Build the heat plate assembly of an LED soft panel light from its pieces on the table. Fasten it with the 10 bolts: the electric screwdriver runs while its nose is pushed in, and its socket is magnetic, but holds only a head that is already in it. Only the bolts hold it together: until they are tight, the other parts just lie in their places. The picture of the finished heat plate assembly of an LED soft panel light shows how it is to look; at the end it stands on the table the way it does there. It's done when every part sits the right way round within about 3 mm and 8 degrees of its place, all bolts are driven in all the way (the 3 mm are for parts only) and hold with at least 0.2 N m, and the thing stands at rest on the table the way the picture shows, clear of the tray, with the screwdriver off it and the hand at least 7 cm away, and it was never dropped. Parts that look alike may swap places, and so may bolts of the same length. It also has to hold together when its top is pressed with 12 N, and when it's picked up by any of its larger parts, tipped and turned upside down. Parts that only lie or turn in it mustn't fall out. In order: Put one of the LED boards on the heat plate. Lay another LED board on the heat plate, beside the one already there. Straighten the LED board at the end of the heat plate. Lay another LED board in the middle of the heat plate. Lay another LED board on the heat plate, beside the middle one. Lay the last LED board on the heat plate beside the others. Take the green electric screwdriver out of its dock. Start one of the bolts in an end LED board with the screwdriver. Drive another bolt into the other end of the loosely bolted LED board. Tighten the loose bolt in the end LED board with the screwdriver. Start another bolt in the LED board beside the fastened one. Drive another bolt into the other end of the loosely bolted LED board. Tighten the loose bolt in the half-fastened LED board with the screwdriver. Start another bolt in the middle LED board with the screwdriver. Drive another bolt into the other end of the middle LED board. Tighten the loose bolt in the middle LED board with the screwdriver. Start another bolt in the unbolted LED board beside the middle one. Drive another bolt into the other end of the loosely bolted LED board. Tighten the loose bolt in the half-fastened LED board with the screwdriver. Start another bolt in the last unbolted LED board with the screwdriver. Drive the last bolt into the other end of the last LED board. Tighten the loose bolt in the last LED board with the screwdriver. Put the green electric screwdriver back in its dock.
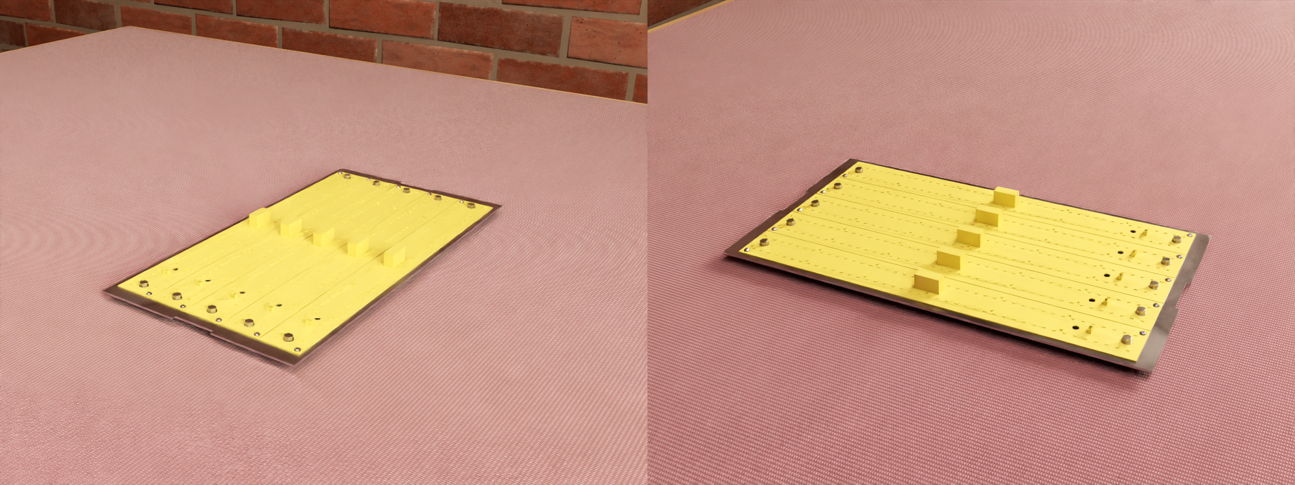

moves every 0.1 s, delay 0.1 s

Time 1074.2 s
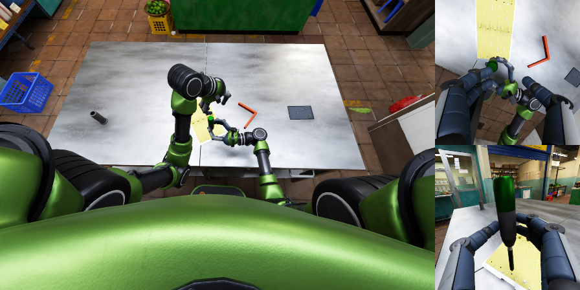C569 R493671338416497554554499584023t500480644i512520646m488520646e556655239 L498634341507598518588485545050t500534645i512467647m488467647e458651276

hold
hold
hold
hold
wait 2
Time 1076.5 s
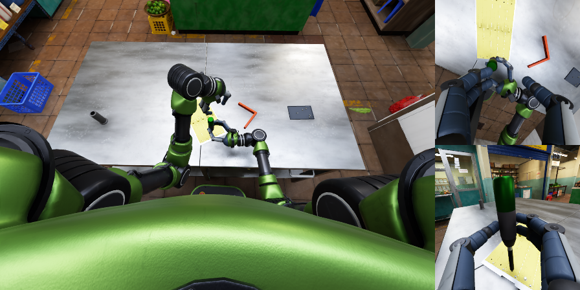C569 R493673338416497554554499584023t500480644i512520646m488520646e556655239 L498634341507598518588485545050t500534645i512467647m488467647e458651276

R500501499
R500502499
R500502499
R500502499
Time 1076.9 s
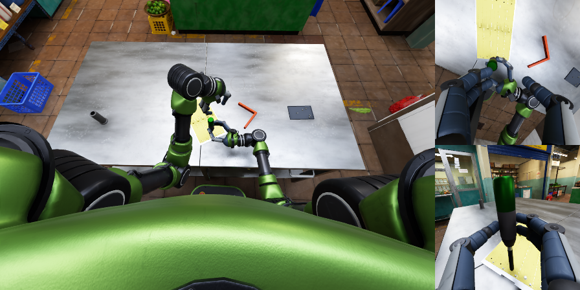C569 R493674338416497554554499584023t500480644i512520646m488520646e556655239 L498634341507598518588485545050t500534645i512467647m488467647e458651276

R500502499
R500502499
R500499499i500485494
hold
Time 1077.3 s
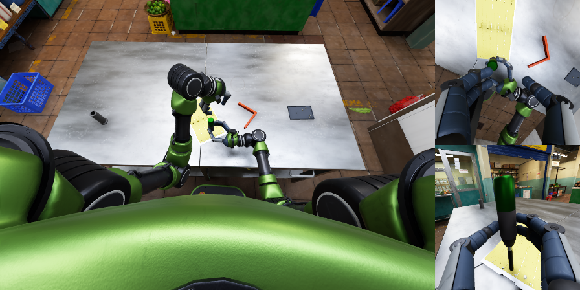C569 R493675338416497554554499584023t500480644i512520646m488520646e556655239 L498634341507598518588485545050t500534645i512467647m488467647e458651276

hold
hold
hold
hold
hold
hold
hold
Ri500485495
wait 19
R500500499
R500502499
R500504499
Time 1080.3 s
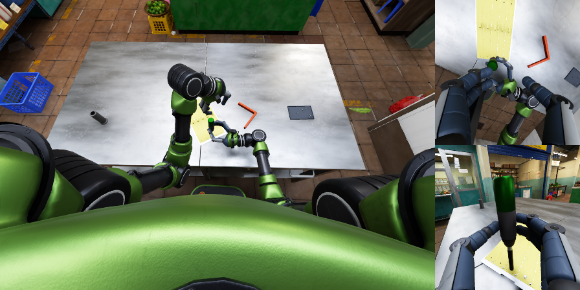C569 R493674338416497554554499584023t500480644i512520646m488520646e556655239 L498634341507598518588485545050t500534645i512467647m488467647e458651276

R499505499
R499505499
R500505499
hold
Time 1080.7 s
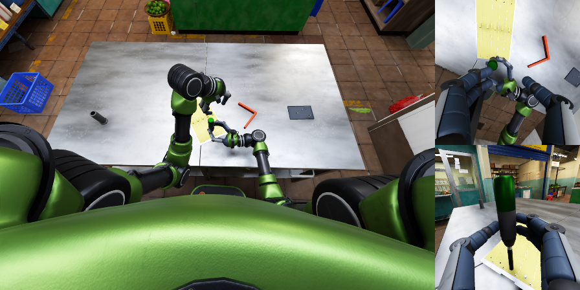C569 R493675338416496554554499584023t500480644i512520646m488520646e556655240 L498634341507598518588485545050t500534645i512467647m488467647e458651276

hold
R500503498
hold
hold
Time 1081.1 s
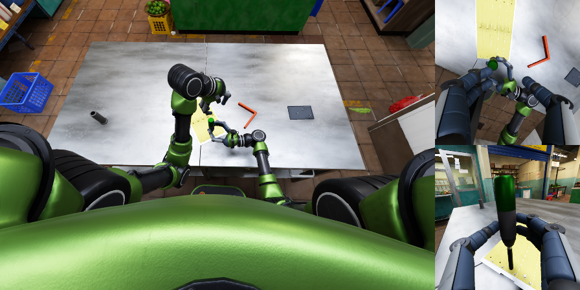C569 R493675338416496554554499584023t500480644i512520646m488520646e556655240 L498634341507598518588485545050t500534645i512467647m488467647e458651276

hold
hold
hold
hold
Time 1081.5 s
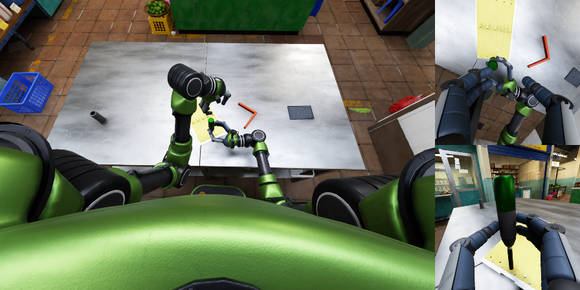C569 R493675338416496554554499584023t500480644i512520646m488520646e556655240 L498634341507598518588485545050t500534645i512467647m488467647e458651276

R499503499
hold
hold
hold
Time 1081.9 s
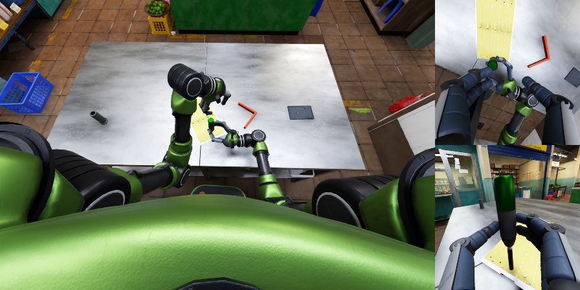C569 R493675338416496554554499584023t500480644i512520646m488520646e556655240 L498634341507598518588485545050t500534645i512467647m488467647e458651276

R500500498
R500498498
R500497498
hold
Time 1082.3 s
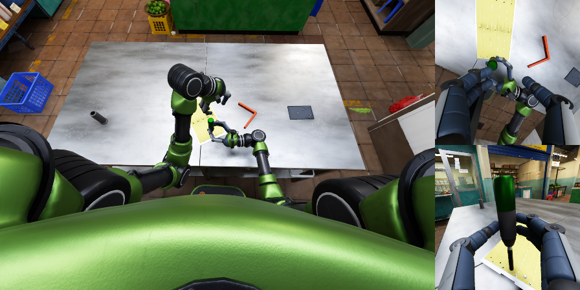C569 R493675338416497554554499584023t500480644i512520646m488520646e556655240 L498634341507598518588485545050t500534645i512467647m488467647e458651276

hold
hold
hold
hold
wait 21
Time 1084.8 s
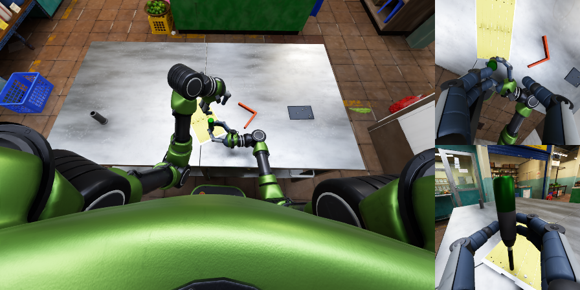C569 R493675338416497554554499584023t500480644i512520646m488520646e556655239 L498634341507598518588485545050t500534645i512467647m488467647e458651276

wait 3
R501499501499500501500
R504500506493500505500
R508501513487500509500
R511502518482500511500
R513503520480500512500
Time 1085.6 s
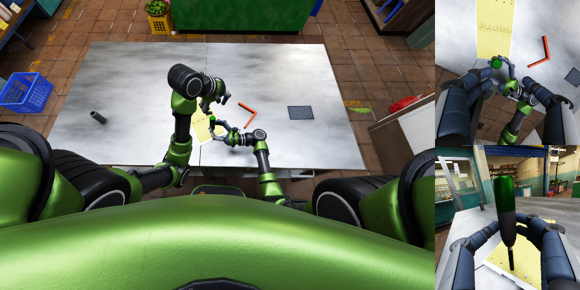C569 R494675340416497554554507584023t500480644i512520646m488520646e556656241 L498634341507598518588485545050t500534645i512467647m488467647e458651276

R514504518480500512500
R513505517482500512500
R509503511488500508500
R505500507
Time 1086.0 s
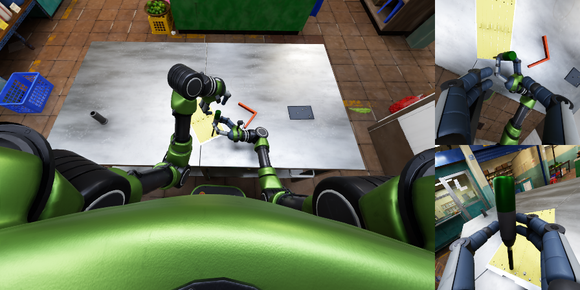C569 R499677347416497554550536579023t500480644i512520646m488520646e556655248 L498634341507598518588485545050t500534645i512467647m488467647e458651276

R503495504498501501500
R503493503
hold
hold
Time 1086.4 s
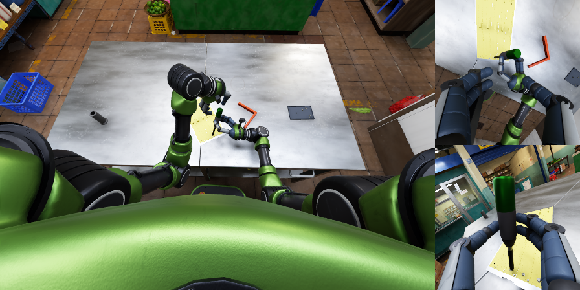C569 R500676349417498555550540577023t500480644i512520646m488520646e556655250 L498634341507598518588485545050t500534645i512467647m488467647e458651276

hold
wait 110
R500498499
R505491501500501500500
R511484503501503499500
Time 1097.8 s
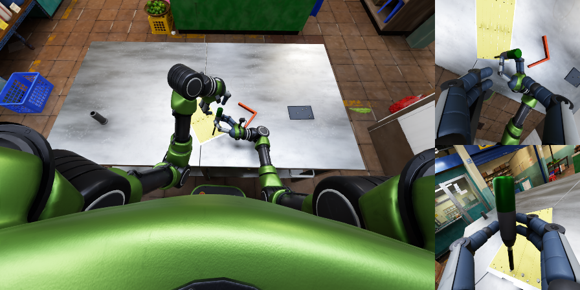C569 R501675349417498555550540577023t500480644i512520646m488520646e556655250 L498634341507598518588485545050t500534645i512467647m488467647e458651276

R526482506501507498500
R540485509501511496500
R551488511501514496500
R557489513502516495500
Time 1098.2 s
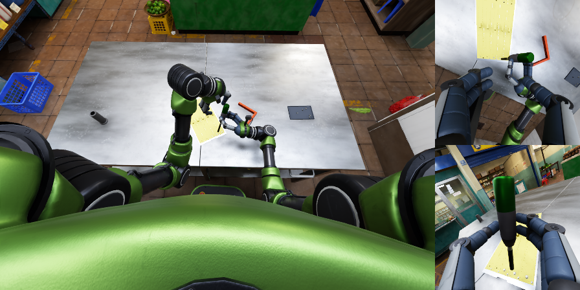C569 R510670351422500562558538573023t500480644i512520646m488520646e556655247 L498634341507598518588485545050t500534645i512467647m488467647e458651276

R560490513502517495500
R561492513502518495500
R560492513502518495500
R558492513502518495500
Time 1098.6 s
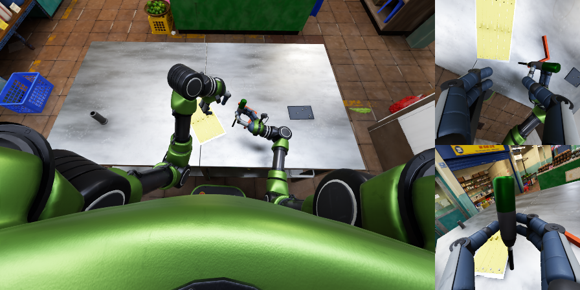C569 R531667357435502576573532561023t500480644i512520646m488520646e556655244 L498634341507598518588485545050t500534645i512467647m488467647e458651276

R557491513502517494500
R558490512501517494500
R559490512501518495500
R560492512501518495500
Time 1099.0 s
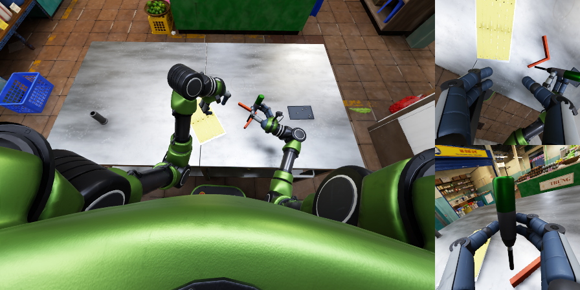C569 R551665362452505588585526545023t500480644i512520646m488520646e556655243 L498634341507598518588485545050t500534645i512467647m488467647e458651276

R560495512502518495500
R560497513502518494500
R559500513502518494500
R558500514502518494500
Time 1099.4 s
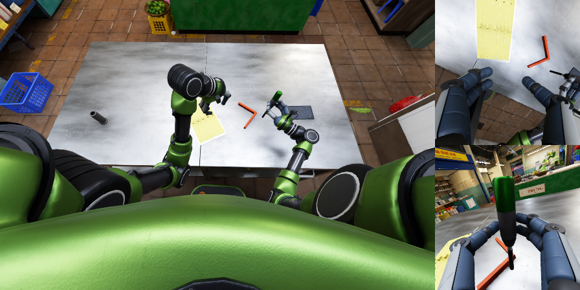C569 R572663366472505596594520527023t500480644i512520646m488520646e558655245 L498634341507598518588485545050t500534645i512467647m488467647e458651276

R557501514502518495500
R556502515501517495500
R556503515501517495500
R555503515501517494500
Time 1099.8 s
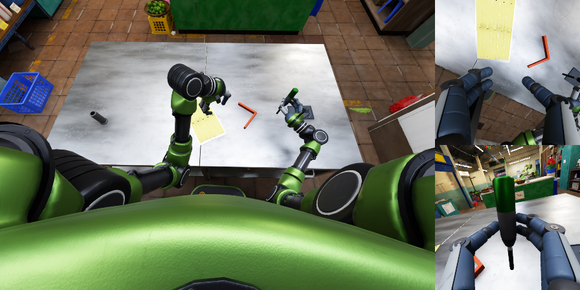C569 R593664372492504600599514508023t500480644i512520646m488520646e561655249 L498634341507598518588485545050t500534645i512467647m488467647e458651276

R555504515502518494500
R555504516502518494500
R555505517502518495500
R554507516501518495500
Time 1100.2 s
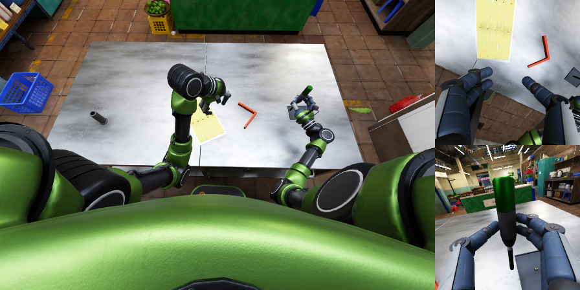C569 R610666377510502600599508490023t500480644i512520646m488520646e566654254 L498634341507598518588485545050t500534645i512467647m488467647e457651276

R551508516501516495500
R546508516501515495500
R539506515501513496500
R531506512500511497500
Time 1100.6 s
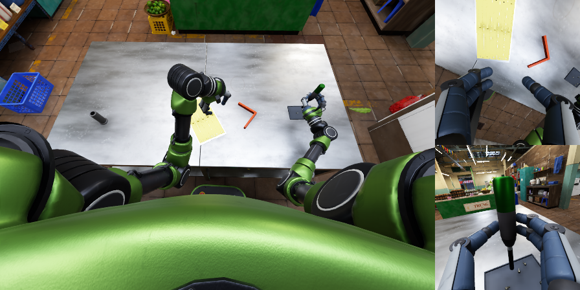C569 R628669383529500596596502471023t500480644i512520646m488520646e573652261 L498634341507598518588485545050t500534645i512467647m488467647e457651275

R520507507500508498500
R510510503
hold
R500504500
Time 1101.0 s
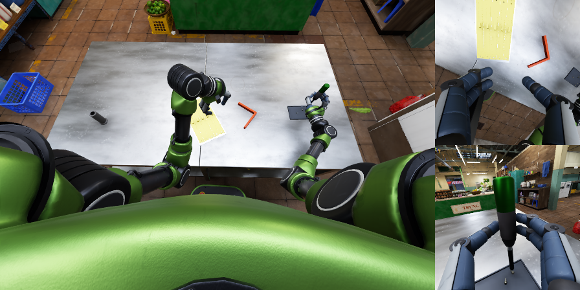C570 R637673386539498592592500461023t500480644i512520646m488520646e577650265 L498634341507598518588485545050t500534645i512467647m488467647e457651275

R499500499
hold
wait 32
R498499499
R498500499501500499500
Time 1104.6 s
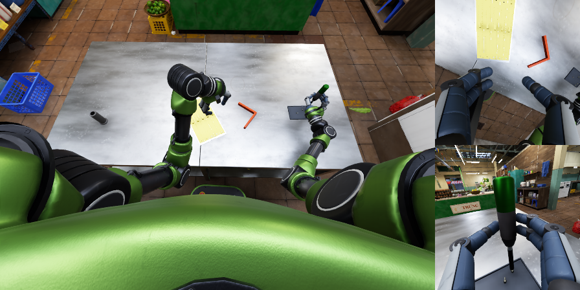C569 R638673386539498592592500461023t500480644i512520646m488520646e577650266 L498634341507598518588485545050t500534645i512467647m488467647e457651275

R498501499
R499502499
hold
R500500499
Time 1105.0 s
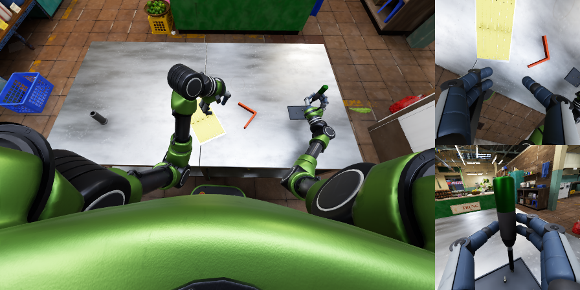C569 R637674386539497592592500461023t500480644i512520646m488520646e577650266 L498634341507598518588485545050t500534645i512467647m488467647e457651275

R500500499
hold
hold
hold
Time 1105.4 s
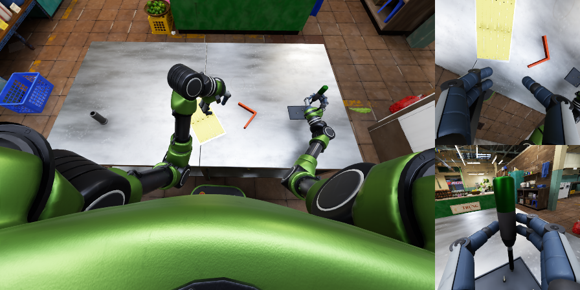C569 R638675386539497592592500461023t500480644i512520646m488520646e577650266 L498634341507598518588485545050t500534645i512467647m488467647e457651275

R499499499
hold
hold
R499500499
hold
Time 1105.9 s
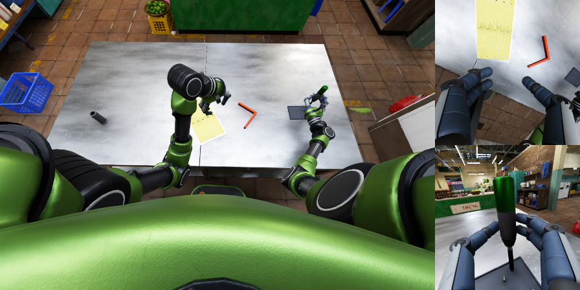C569 R638675386539497592592500461023t500480644i512520646m488520646e578649266 L498634341507598518588485545050t500534645i512467647m488467647e457651275

R499500499
hold
R499498499
hold
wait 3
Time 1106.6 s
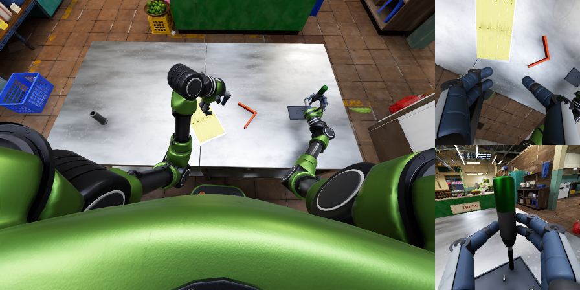C569 R638675386539497592592500461023t500480644i512520646m488520646e578649267 L498634341507598518588485545050t500534645i512467647m488467647e457651276

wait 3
R497498499m500484494
R492499499
R487499499
R485499500
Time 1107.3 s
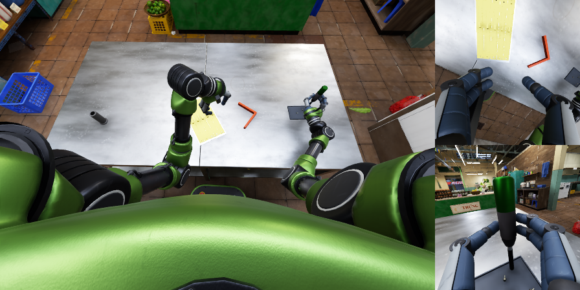C569 R637675386539497592592500461023t500480644i512520646m488520646e577650266 L498634341507598518588485545050t500534645i512467647m488467647e457651275

R484499501
R484500501
R483500501
R483499500
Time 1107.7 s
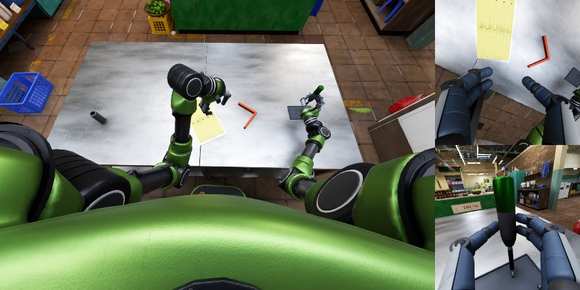C569 R632676387539497592592499461023t500480644i512520646m488520646e574651265 L498634341507598518588485545050t500534645i512467647m488467647e457651276

R483498500500499500500i500486495
R483498499500498500500
R483498499500496500500
R484499497500495500500
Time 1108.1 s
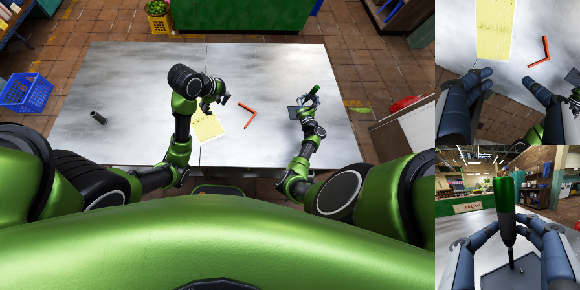C569 R627675387538498592592499462023t500480644i512520646m488520646e572652263 L498634341507598518588485545050t500534645i512467647m488467647e457651276

R485499496500495500500
R485499495500495500500
R485499494500496500500
R485499494500496500500
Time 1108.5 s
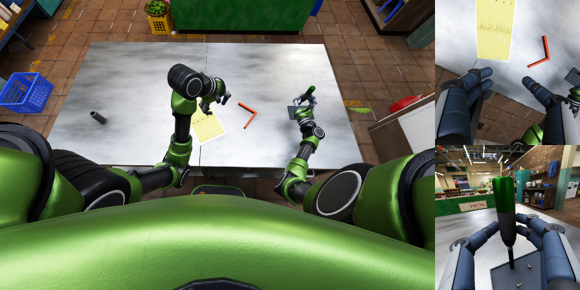C569 R622676386533498594594499467023t500480644i512520646m488520646e570652261 L498634341507598518588485545050t500534645i512467647m488467647e457651276

R485499494
R485499495
R484499495
R485498495
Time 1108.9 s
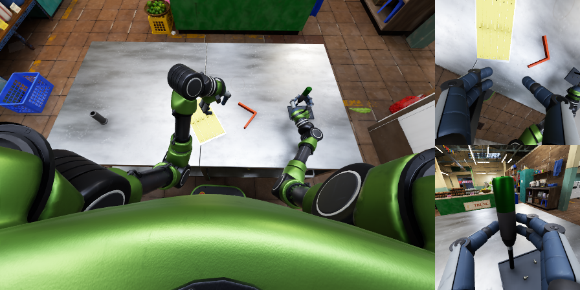C569 R617676384530498595595499470023t500480644i512520646m488520646e568653259 L498634341507598518588485545050t500534645i512467647m488467647e457651276

R487498496
R492498497
R496498498
hold
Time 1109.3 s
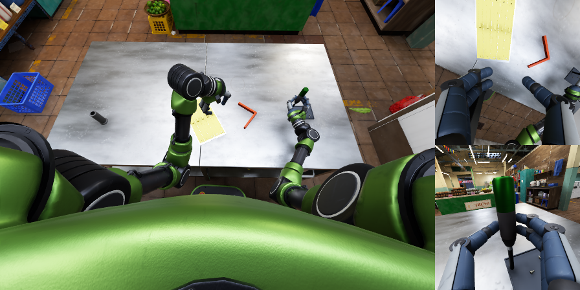C569 R612675383530498596596499470023t500480644i512520646m488520646e565654256 L498634341507598518588485545050t500534645i512467647m488467647e458651276

R499496499
R499495499
R500492499
R500490499
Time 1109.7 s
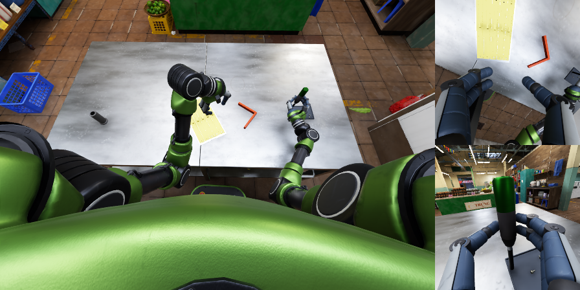C569 R612675383530498596596499470023t500480644i512520646m488520646e565654256 L498634341507598518588485545050t500534645i512467647m488467647e457651276

R500488499
R499487499
R499489499
R499492499
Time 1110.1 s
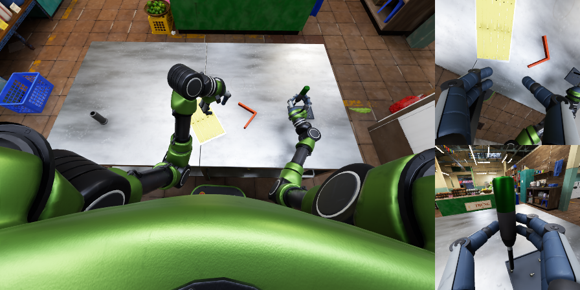C569 R612672383530498596596499470023t500480644i512520646m488520646e565654255 L498634341507598518588485545050t500534645i512467647m488467647e457651276

hold
hold
hold
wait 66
R498495499500499499500
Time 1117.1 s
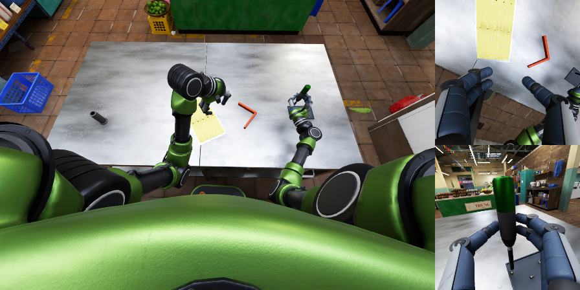C569 R612670383530498596596499470023t500480644i512520646m488520646e564654255 L498634341507598518588485545050t500534645i512467647m488467647e457651276

R497488499500499497500
R493485499500498493500
R487487499500497487500
R482492499500496482500
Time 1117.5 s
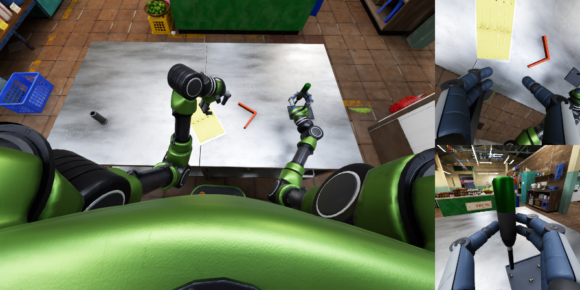C569 R611667383528497596596495472023t500480644i512520646m488520646e564654254 L498634341507598518588485545050t500534645i512467647m488467647e457651275

R479495498500494479500
R479497497499494477500
R479498496499493477500
R480500495499493477500
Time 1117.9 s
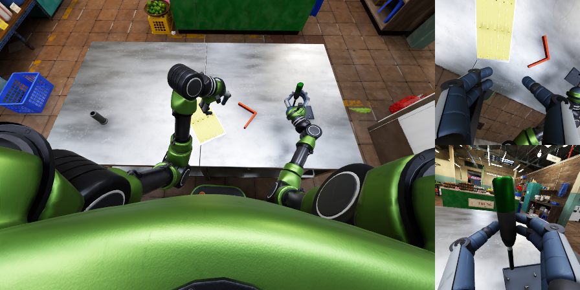C569 R604666383520491598593471478023t500480644i512520646m488520646e563655253 L498634341507598518588485545050t500534645i512467647m488467647e458651276

R480502495500492477500
R481504494500492477500
R483505494500491478500
R484506493499491478500
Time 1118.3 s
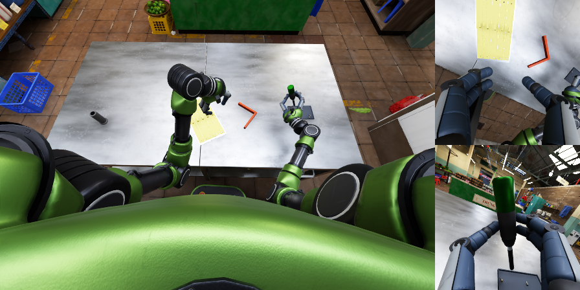C569 R598667381509487599583447486023t500480644i512520646m488520646e562655251 L498634341507598518588485545050t500534645i512467647m488467647e458651276

R486507493499491478500
R487507493499491478500
R488508492499490478500
R489508491499490478500
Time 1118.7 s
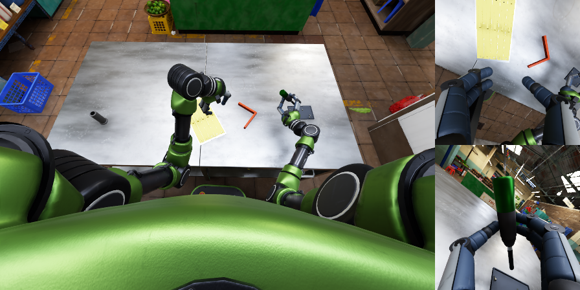C569 R593670379494488599568427495023t500480644i512520646m488520646e561655250 L498634341507598518588485545050t500534645i512467647m488467647e458651276

R490509491499490478500
R491510491499489478500
R493512490499489479500
R495512489499488479500
